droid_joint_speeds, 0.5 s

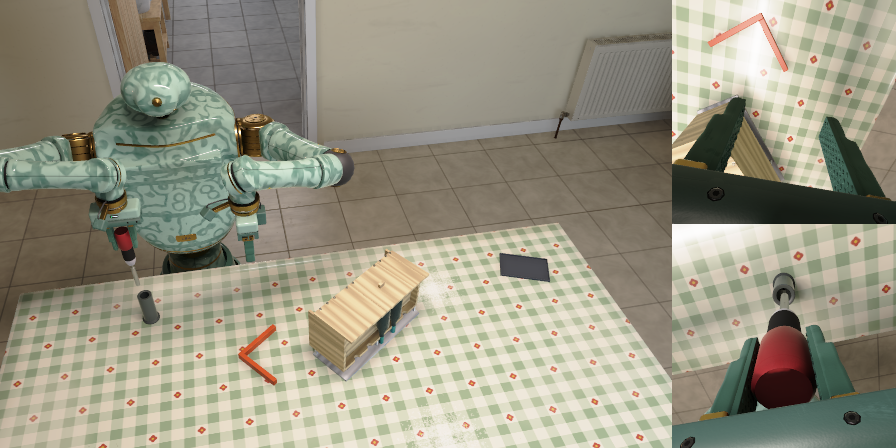R joints 130 37 -98 127 -97 102 56, 360 -121 306, 2 0 -100, -1 -100 0, 36. L joints 109 39 -73 102 -132 141 -79, 471 178 346, 0 -1 -100, -100 0 0, 60. Torso joints 281. Base. Camera 1489 171 1318, -73 16 -67, 20 98 1

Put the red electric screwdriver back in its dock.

[-0.14, -0.01, -0.06, 0.12, -0.13, -0.13, 0.19, 1.00, 0.00, 0.00, 0.00, 0.00, 0.00, 0.00, 0.00, 0.45, 0.000, 0.000, 0.000, 0.000]
